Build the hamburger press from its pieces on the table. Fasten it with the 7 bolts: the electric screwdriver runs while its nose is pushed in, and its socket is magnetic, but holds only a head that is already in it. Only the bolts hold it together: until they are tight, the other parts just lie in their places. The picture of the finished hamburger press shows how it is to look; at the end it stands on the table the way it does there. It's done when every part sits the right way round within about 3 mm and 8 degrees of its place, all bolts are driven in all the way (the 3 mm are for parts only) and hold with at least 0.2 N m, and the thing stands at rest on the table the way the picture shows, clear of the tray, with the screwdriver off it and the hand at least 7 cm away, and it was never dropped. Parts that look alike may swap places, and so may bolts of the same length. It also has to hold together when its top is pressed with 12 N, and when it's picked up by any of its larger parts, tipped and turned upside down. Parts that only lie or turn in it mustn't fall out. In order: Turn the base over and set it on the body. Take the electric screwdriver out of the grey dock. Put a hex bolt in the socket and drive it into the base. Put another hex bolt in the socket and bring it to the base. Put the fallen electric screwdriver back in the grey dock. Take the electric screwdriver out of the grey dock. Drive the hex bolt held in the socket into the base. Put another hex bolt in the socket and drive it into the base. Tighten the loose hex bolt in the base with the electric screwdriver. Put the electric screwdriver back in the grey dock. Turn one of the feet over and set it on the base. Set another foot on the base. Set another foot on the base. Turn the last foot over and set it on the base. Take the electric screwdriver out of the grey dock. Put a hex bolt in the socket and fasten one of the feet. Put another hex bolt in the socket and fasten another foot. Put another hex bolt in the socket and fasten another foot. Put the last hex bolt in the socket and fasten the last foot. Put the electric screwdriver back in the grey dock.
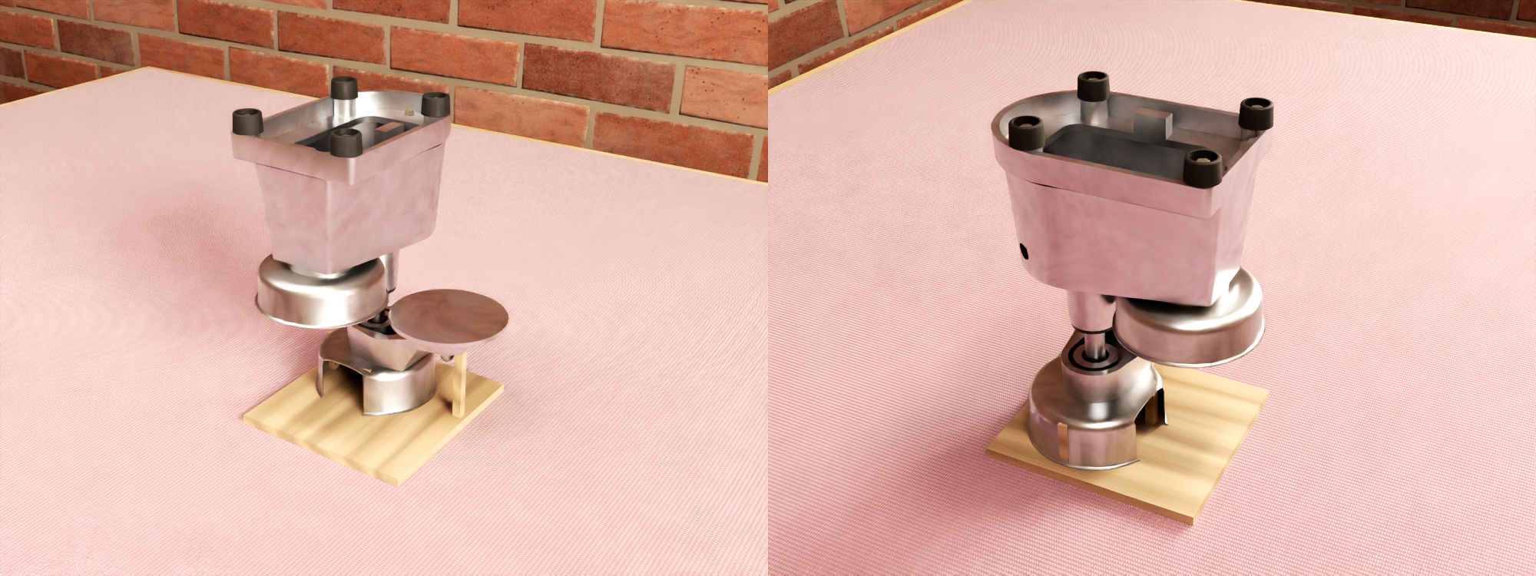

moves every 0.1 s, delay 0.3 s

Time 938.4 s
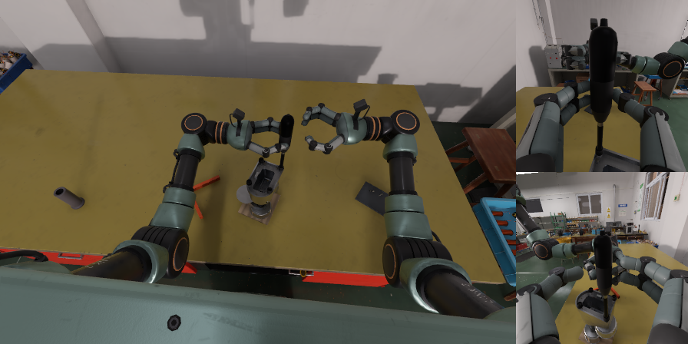C558 R527608348400500501501500600047t500467630i512531631m488532631e574619270 L515617350599502487487502401026t500521645i512478646m488478646e449623278

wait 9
L500499499
L500498499
L500496499
L500494499
hold
hold
hold
L499498498
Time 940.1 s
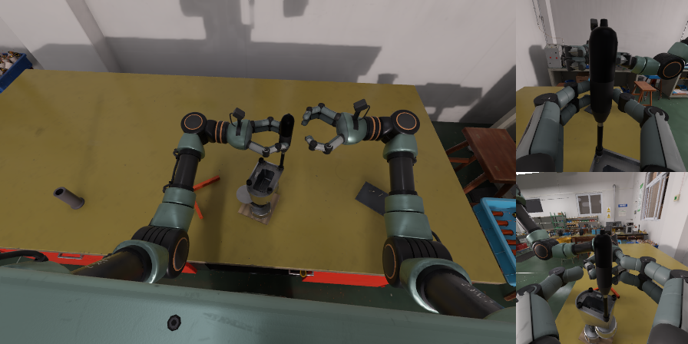C558 R527608347400500501501500600047t500467630i512531631m488532631e574619270 L515616349599502487487502401026t500521645i512478646m488478646e449623278

R499499499
hold
hold
hold
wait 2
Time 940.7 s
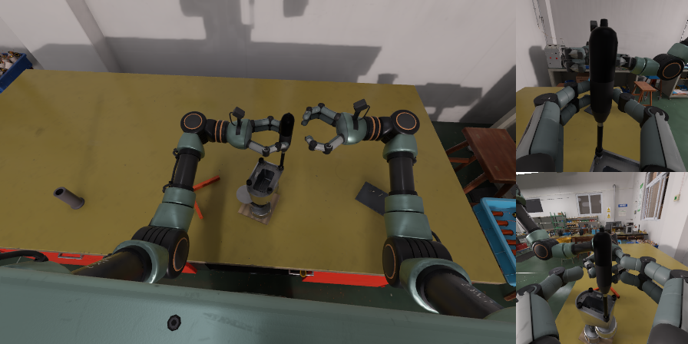C558 R527608348400500501501500600047t500467630i512531631m488532631e574619270 L515616349599502487487502401026t500521645i512478646m488478646e449623278

hold
hold
L500498499
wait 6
L499498498
L499500498
L499501498
L499501499
L499501499
hold
L500500498
L500500498
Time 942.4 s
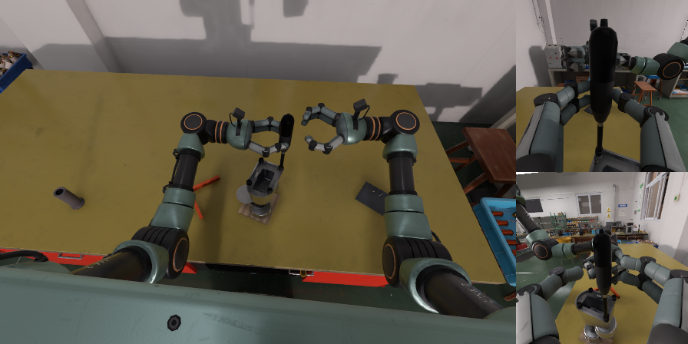C558 R527608348400500501501500600047t500467630i512531631m488532631e574619270 L515617349599502487487502401026t500521645i512478646m488478646e448623278

hold
L499501499
hold
hold
L500500499
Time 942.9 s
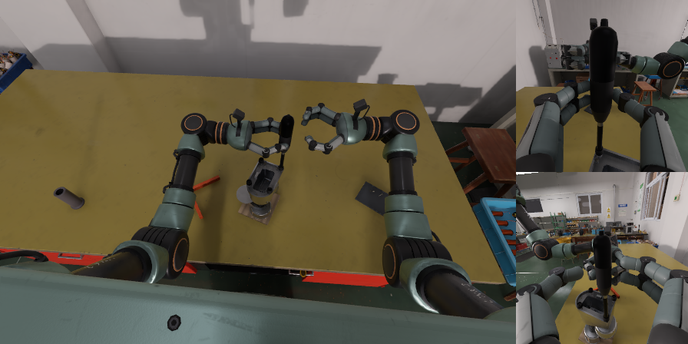C558 R527608348400500501501500600047t500467630i512531631m488532631e574619270 L515617349599502487487503401026t500521645i512478646m488478646e449623278

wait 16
L499501499
L499502499
L499503499
hold
L499503499
hold
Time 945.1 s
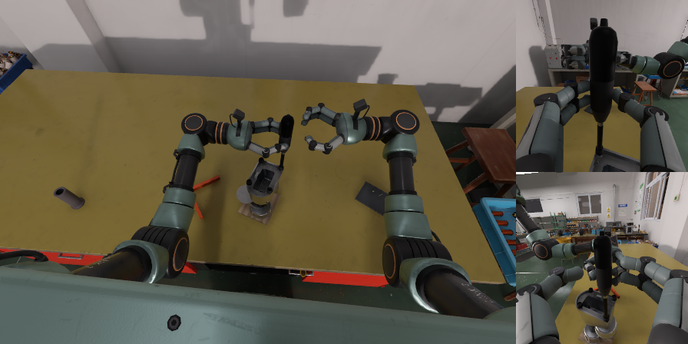C558 R527608348400500501501500600047t500467630i512531631m488532631e574619270 L515618350599502487487503401026t500521645i512478646m488478646e449623278

hold
L500503499
hold
hold
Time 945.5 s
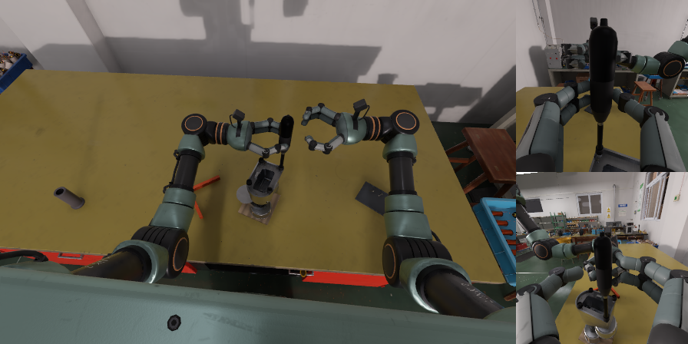C558 R527608348400500501501500600047t500467630i512531631m488532631e574619270 L515618350599502487487503401026t500521645i512478646m488478646e449623279

L499503499
hold
hold
L499503499
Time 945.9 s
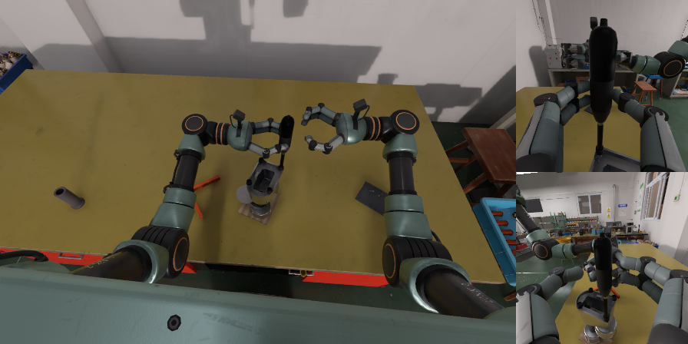C558 R527608348400500501501500600047t500467630i512531631m488532631e574619270 L516618350599501487487503401026t500521645i512478646m488478646e449623279

L499504499
hold
hold
hold
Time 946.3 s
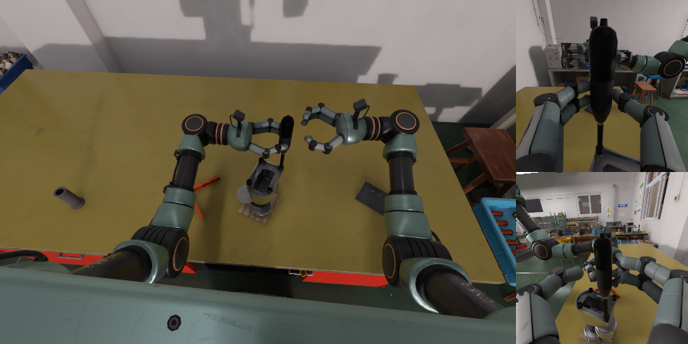C558 R527608348400500501501500600047t500467630i512531631m488532631e574619270 L515619350599501487487503401026t500521645i512478646m488478646e449623279

hold
hold
hold
hold
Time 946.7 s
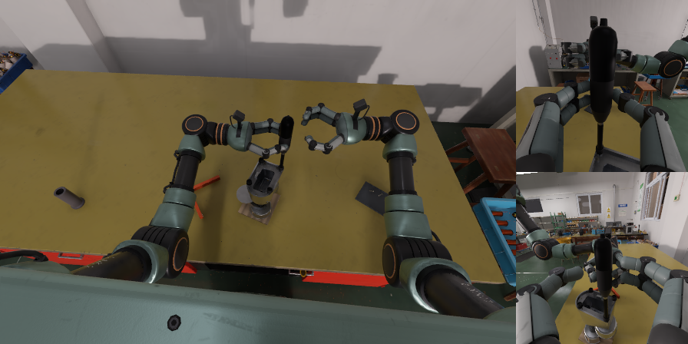C558 R527608348400500501501500600047t500467630i512531631m488532631e574619271 L515619350599501487487503401026t500521645i512478646m488478646e449623279

hold
hold
hold
hold
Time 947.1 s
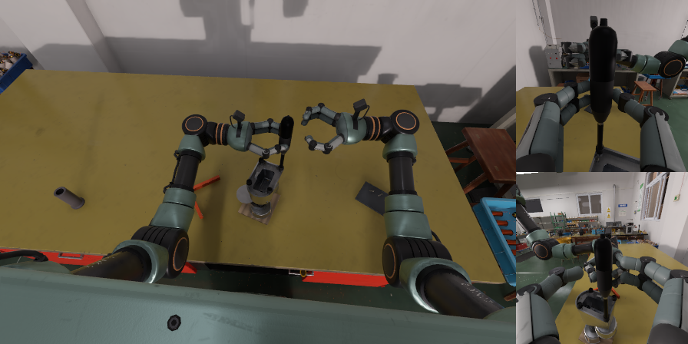C558 R527608348400500501501500600047t500467630i512531631m488532631e574619270 L515619350599501487487503401026t500521645i512478646m488478646e449623279

Li500519494
hold
hold
hold
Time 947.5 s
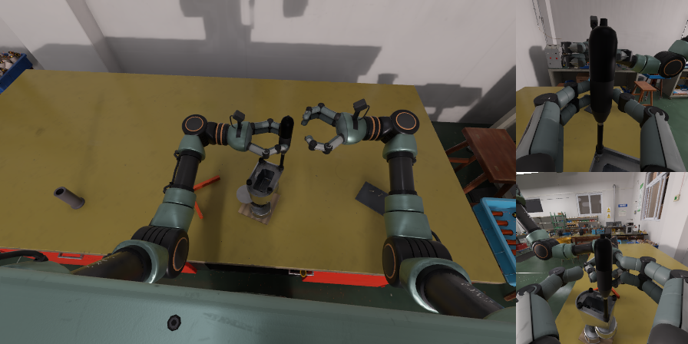C558 R527608348400500501501500600047t500467630i512531631m488532631e574619270 L515619350599501487487503401026t500521645i512478646m488478646e449623279

hold
hold
R498499499
R494500499
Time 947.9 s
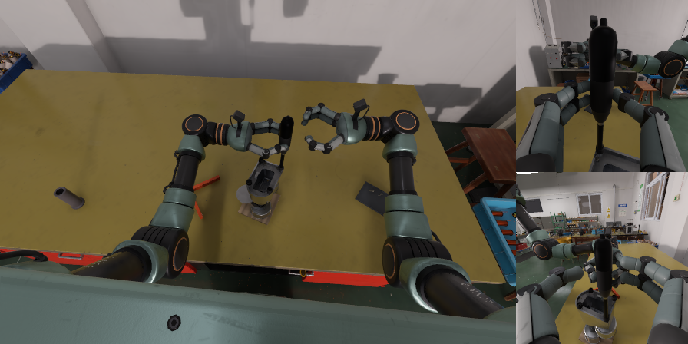C558 R527608348400500501501500600047t500467630i512531631m488532631e574619270 L515619350599502487487503401026t500521645i512478646m488478646e448623279

R489501500
R484501500
R481501500
R480501499
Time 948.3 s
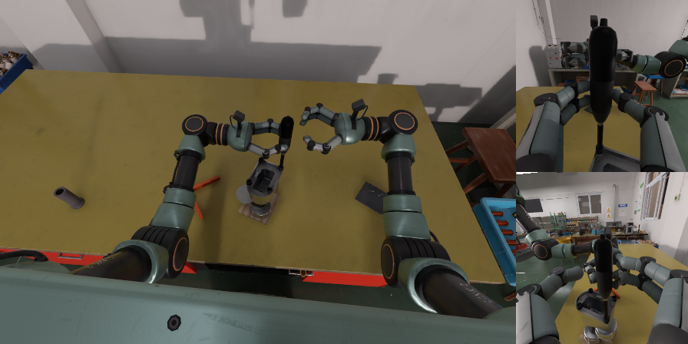C558 R525608348400500501501500600047t500467630i512531631m488532631e573620270 L515619350599502487487503401026t500521645i512478646m488478646e448623279

R481501499
R484501499
R488500499
R493500499
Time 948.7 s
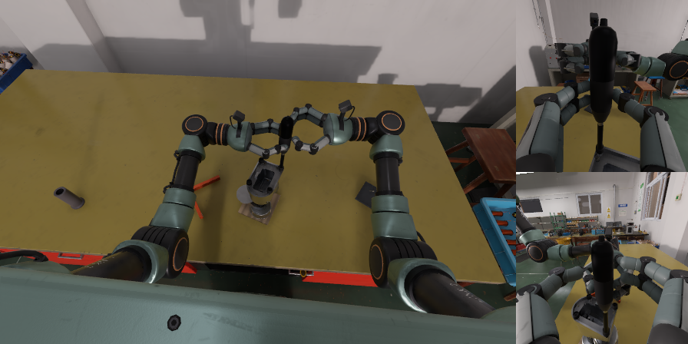C558 R517609348400499501501500600047t500467630i512531631m488532631e567621270 L515619350599502487487503401026t500521645i512478646m488478646e449623279

R496499499
hold
R500499499
Rt500503500i500497500m500496500
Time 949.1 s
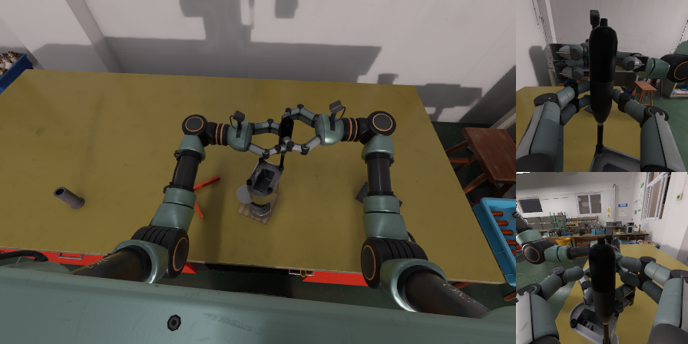C558 R514609348400500501501500600047t500467630i512531631m488532631e564621270 L515619350599502487487503401026t500521645i512478646m488478646e449623279

Rt500504500i500496500m500495500
R500500499
Rt500505500i500495500m500495500
Rt500504499i500497499m500497499
Rt500508497i500494497m500494497
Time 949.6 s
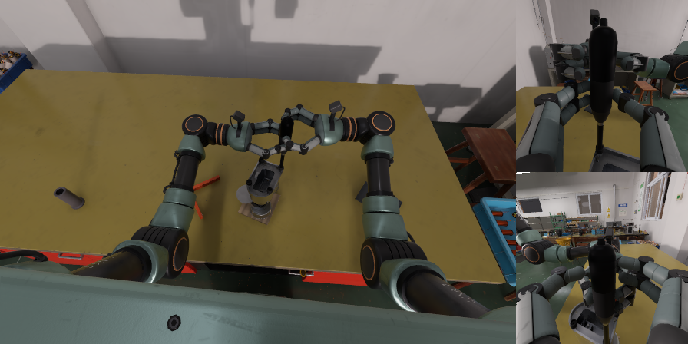C558 R514609348400500501501500600041t500470630i512528631m488528631e564621270 L515619350599502487487503401026t500521645i512478646m488478646e449623279

Rt500511495i500491496m500492496
Rt500508497i500493497m500493497
Rt500507498i500493498m500493498
R501499499t500510496i500490497m500491497
